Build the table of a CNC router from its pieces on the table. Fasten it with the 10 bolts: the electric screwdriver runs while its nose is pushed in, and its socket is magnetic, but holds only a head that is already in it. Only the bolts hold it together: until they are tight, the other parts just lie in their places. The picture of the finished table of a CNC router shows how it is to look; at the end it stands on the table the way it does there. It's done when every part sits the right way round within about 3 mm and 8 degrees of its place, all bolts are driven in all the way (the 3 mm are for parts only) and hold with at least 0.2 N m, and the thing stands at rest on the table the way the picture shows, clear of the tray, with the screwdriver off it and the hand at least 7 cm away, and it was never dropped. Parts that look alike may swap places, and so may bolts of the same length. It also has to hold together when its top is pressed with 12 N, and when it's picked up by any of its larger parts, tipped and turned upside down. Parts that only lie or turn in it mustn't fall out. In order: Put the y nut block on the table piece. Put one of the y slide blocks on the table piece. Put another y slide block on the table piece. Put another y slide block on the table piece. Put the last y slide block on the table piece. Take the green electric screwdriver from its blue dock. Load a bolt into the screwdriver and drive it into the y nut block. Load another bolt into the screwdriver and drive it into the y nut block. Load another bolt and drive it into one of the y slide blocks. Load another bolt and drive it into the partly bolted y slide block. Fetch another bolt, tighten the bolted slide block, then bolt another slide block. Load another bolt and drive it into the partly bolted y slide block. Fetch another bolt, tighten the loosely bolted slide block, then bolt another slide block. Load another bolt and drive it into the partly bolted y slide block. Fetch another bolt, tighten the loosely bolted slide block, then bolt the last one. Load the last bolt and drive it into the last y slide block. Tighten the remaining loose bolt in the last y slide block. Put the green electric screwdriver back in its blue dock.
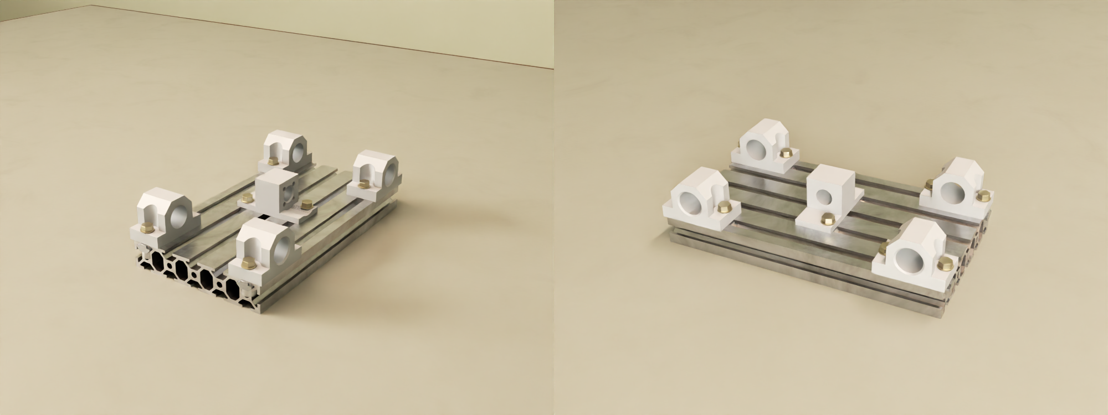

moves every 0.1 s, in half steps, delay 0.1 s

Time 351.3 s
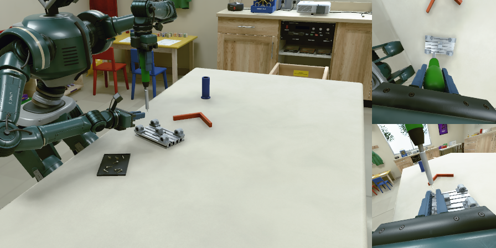C523 R455644605564522574575502434012e363625514 L460601611501600501563500422036e477559683

R484514458477506528500 L530532479
R484514458475508529500 L539550474
R483512459475508529500 L534556475
R484512458477508528500 L519552486
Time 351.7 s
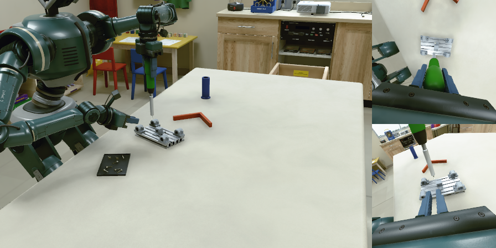C523 R450647595561545565572505430012e358621512 L466608607500600501563500422036e477562681

R484514458477508528500 L506542495
R483514459477506528500 L502528499
R482512458475506529500 L500516500
R480512459475506529500 L500508500
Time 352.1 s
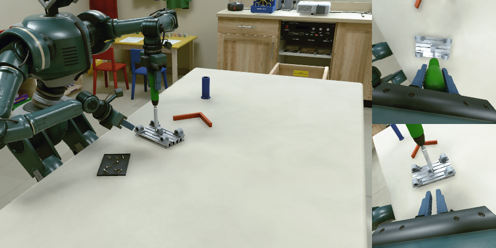C523 R447650585552568552566506425012e360617509 L468617605501600501563500422036e478568680

R480510459477508528500
R479510457477508528500 L498502501
R480510456475506529500 L498502501
R482510458475506529500 L500502500
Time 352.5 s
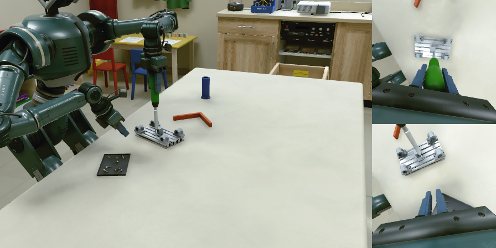C523 R442652576538585535560506421012e365614507 L468619605501600500563500422036e478568680

R482508458475508529500 L500502500
R480508456475508529500
R480508456477506528500 L498500501
R478510456478506530500 L500500500
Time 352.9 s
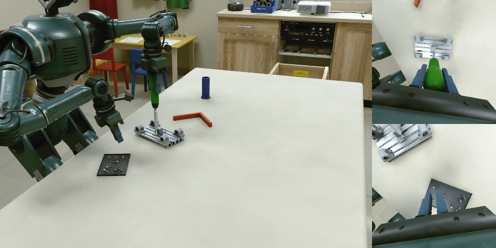C523 R438654566520597517555503417012e372613508 L468620605501600501563500422036e478569680

R480520462478506527500
R485544471483506520500
R490554482489504512500
R496546493
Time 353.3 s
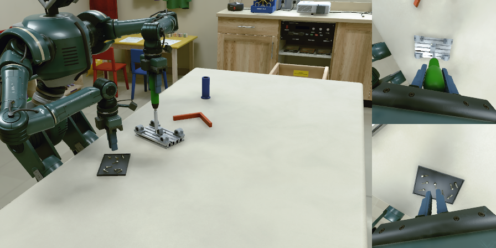C523 R434659558502600501551500414012e377613509 L468620605501600501563500422036e478569680

R500528497
R500512500
hold
hold
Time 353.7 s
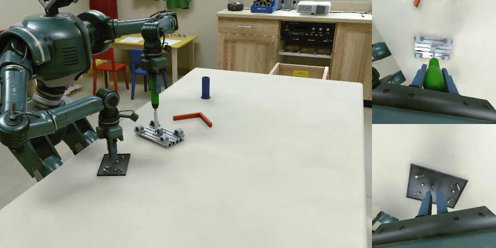C523 R433665556499600499550500414012e376615510 L468620605501600501563500422036e478569680

R500500500
hold
hold
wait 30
R500504500
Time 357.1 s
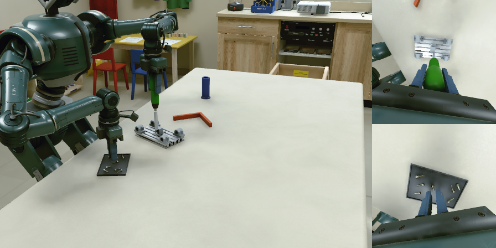C523 R433665556499600499550500414012e376615510 L468620605501600501563500422036e478569680

R500510500 L499500498
R498516501 L499502498
R497518500 L500504500
R499516498 L500504500
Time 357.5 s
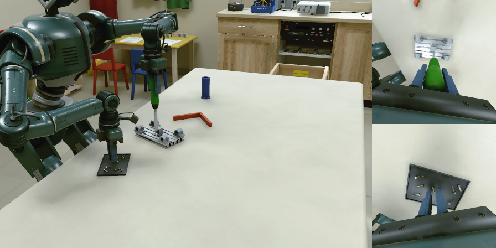C523 R433667557499600500550500414012e376615510 L468620605501600501563500422036e478569680

R499514498 L500502500
R500510500 L500502500e500494500
R500506500 L500502500
L500502500
